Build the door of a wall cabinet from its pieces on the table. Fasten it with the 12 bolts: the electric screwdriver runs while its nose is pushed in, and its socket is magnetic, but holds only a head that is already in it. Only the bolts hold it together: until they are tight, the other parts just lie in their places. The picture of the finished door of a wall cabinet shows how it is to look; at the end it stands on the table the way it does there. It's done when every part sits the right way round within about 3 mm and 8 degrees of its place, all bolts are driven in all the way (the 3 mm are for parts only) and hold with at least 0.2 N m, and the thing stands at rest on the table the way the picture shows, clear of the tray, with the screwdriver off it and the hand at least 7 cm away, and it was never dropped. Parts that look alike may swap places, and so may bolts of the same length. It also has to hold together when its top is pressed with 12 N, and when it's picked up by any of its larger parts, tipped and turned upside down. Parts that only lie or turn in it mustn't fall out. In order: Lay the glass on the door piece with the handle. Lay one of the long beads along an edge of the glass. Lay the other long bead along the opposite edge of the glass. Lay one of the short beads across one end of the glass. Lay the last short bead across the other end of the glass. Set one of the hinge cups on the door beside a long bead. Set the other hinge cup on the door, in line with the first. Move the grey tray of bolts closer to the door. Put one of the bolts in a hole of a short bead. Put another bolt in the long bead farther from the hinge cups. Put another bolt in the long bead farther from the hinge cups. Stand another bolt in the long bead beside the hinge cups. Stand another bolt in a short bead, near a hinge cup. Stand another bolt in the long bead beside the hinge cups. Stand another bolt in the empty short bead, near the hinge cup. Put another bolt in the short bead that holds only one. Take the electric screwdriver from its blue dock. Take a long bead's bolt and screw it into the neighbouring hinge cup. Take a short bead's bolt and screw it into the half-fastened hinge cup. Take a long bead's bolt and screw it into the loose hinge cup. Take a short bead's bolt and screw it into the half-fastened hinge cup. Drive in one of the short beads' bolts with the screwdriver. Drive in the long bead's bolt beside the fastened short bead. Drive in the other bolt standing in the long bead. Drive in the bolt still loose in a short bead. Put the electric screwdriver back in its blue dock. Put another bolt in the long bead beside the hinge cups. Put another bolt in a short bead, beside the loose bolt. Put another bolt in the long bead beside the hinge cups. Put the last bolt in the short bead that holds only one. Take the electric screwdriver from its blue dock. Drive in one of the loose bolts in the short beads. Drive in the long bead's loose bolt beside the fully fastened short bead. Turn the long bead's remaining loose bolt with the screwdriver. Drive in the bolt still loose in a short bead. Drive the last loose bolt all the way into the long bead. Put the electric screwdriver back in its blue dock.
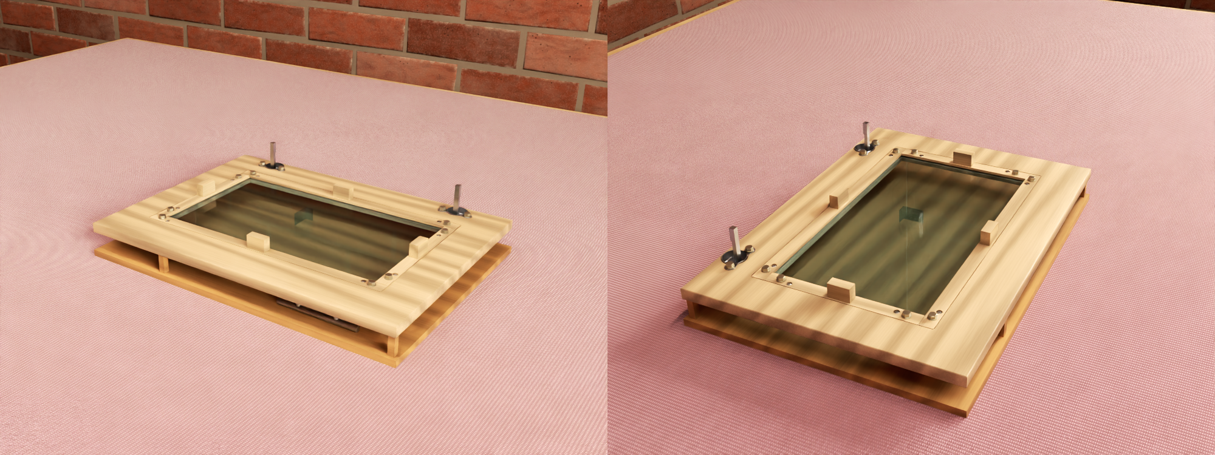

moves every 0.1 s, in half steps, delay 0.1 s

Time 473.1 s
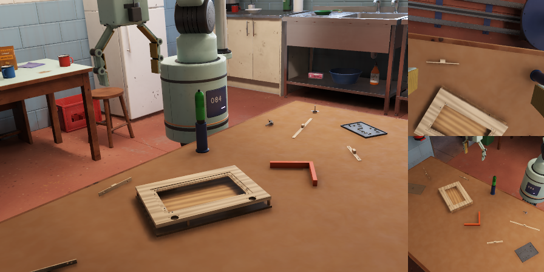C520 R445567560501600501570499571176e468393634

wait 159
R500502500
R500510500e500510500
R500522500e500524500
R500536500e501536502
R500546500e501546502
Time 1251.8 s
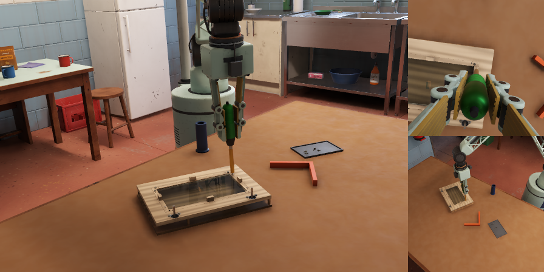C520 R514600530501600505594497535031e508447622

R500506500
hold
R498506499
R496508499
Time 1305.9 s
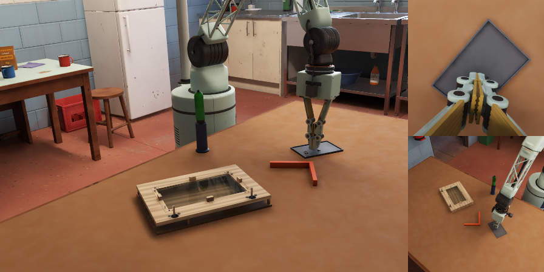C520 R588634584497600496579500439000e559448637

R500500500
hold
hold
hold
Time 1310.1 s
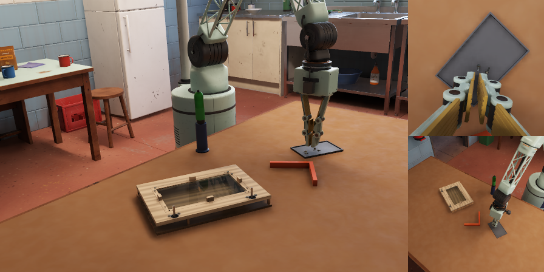C520 R585630581499600498580500440004e554446637

R501510496508498493500
R501512498
R500510500
R499506502499500498500
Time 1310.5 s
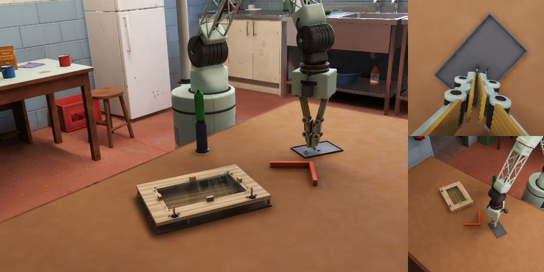C520 R585631580503600504580500441004e552448634

hold
R500500500
hold
hold
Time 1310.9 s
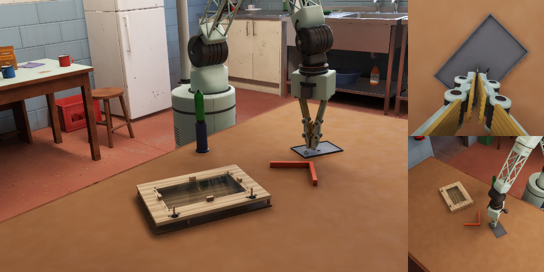C520 R585632580504600504580499441004e552448633

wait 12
R503500503
R509500508
R512502513
R513502517
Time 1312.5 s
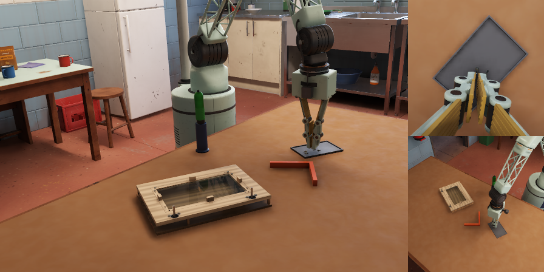C520 R586632581504600504580499441004e552448634

R513502517
R513502517
R511504518502500499500
R509502518
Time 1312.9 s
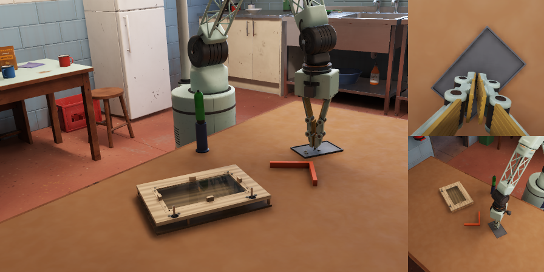C520 R589632585503600504580499441004e555447635

R508504512
R504504507
R502506501
R500504500
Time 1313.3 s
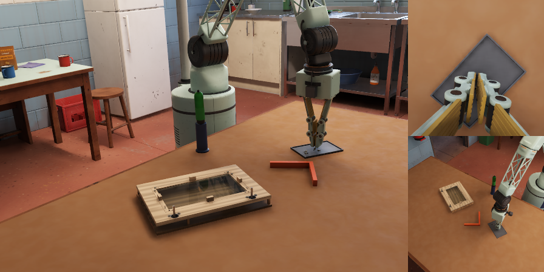C520 R590633587504600504580500441004e556447636

R500506500
R500506500
R502506499
hold
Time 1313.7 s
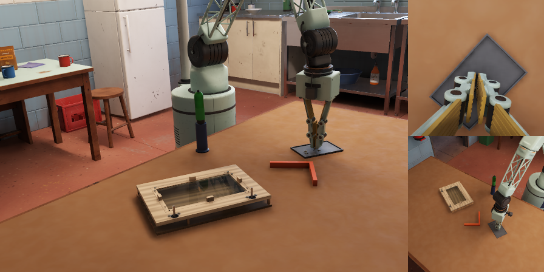C520 R590635587504600504580500441004e556448635

R500502500
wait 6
R501502502
R499502504
R499500504
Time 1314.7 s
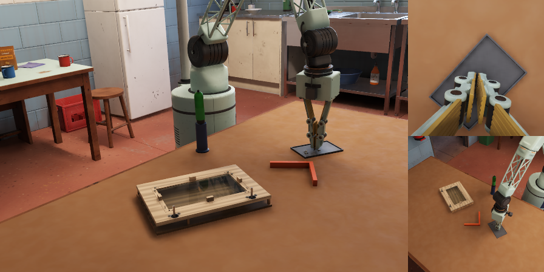C520 R591635587504600504580500441004e557448635

R499498502500500500504
R501498502
R502498499
hold
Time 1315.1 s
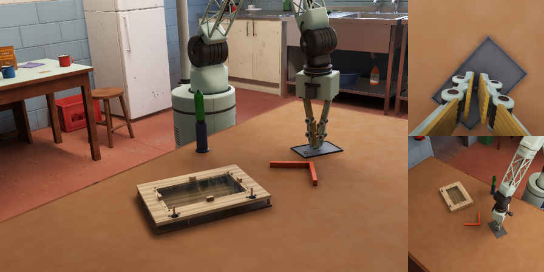C520 R590634588504600504580499441010e556448636

hold
R500498500
R498496501
R495494497
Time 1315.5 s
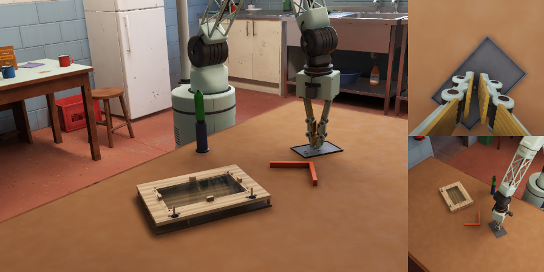C520 R591634588504600504580500441010e556448636

R493494490
R489494482
R485496477
R481496476
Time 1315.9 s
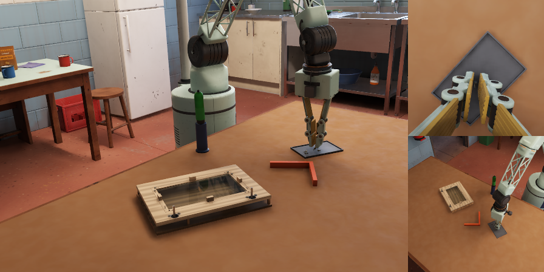C520 R589633585504600504580499441010e554447635

R481496478
R487496483
R494498487
hold
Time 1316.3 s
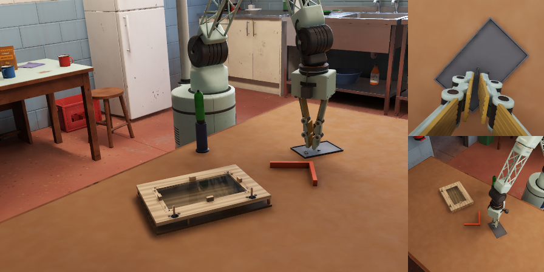C520 R585632581504600505580499441010e552448633

hold
hold
hold
hold
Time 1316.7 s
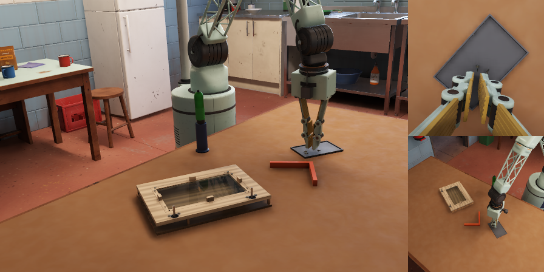C520 R585632580504600504580500441010e552448633

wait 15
R500498500500498500500
R500492500
R502488501497492503500
R502488501493482506500
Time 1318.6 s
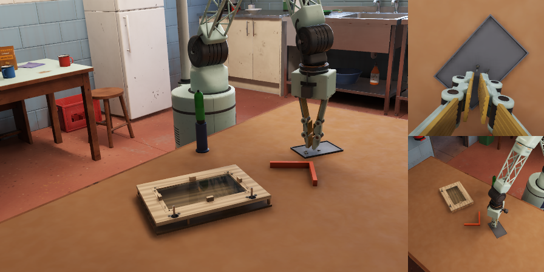C520 R585631580504600504581499441010e552447634

R503492503492474507500
R501496504490470509500
R502498501490468509500
R504498501491466511500
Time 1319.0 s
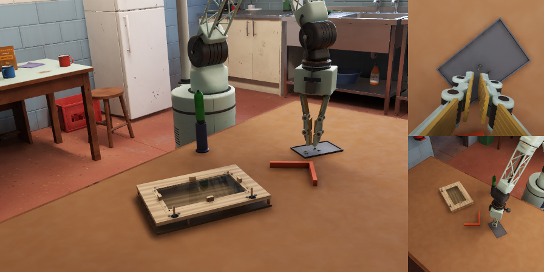C520 R585629581499600499590501456010e554445638

R503498503491466511500
R504500505489466512500
R503500503489466514500
R503498503492466515500
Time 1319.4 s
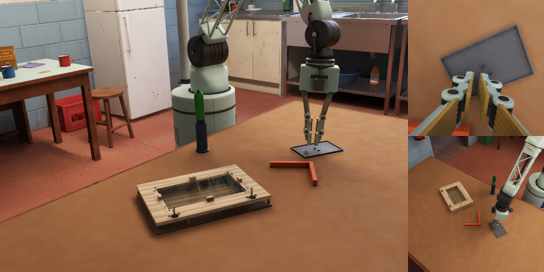C520 R586629581492599490598506484010e559445643

R502498506494468514500
R502500506492468515500
R503500503492466517500
R504498501495468518500
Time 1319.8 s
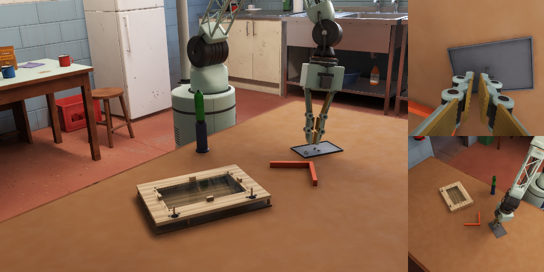C520 R587629582486598483599515505010e562444645

R502498501495468518500
R503500503494468516500
R501500504495470518500
R503500503495470520500
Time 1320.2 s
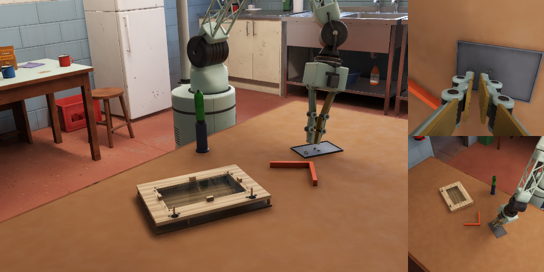C520 R588628583480595475592527528010e567445648

R505502503497470520500
R503500503497470520500
R501500504497470520500
R501498504498470521500
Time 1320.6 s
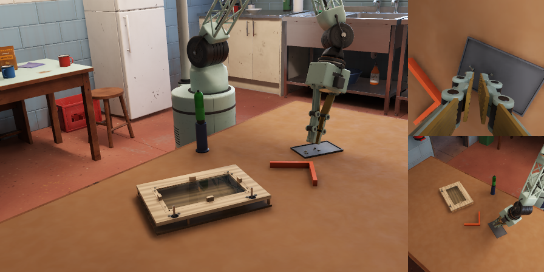C520 R588629583472590467576541550010e575447651

R503498503498470523500
R503500503498470523500
R501500504498472523500
R501500504498472523500
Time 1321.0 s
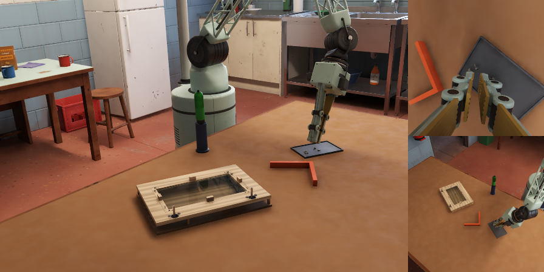C520 R589628584467585460555552565010e581450653

R503500503501474525500
R501500504501474525500
R501502504501474525500
R502500506502474527500
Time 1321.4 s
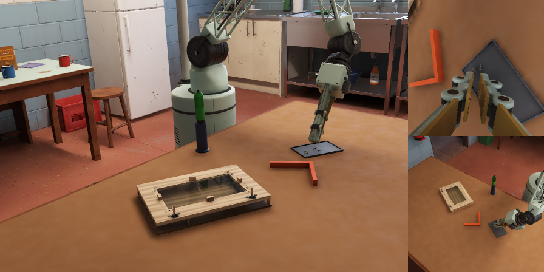C520 R589628585461579453531559574010e587453655

R503498503502474527500
R503498503502474527500
R503500503502476529500
R505500503503476530500
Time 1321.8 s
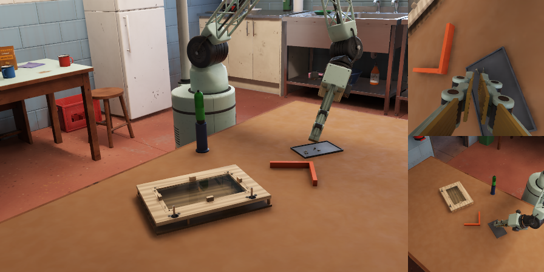C520 R590628586457573447507561579010e592456656

R502498501502478529500
R502500501504478528500
R502500501504478528500
R501500502505480530500
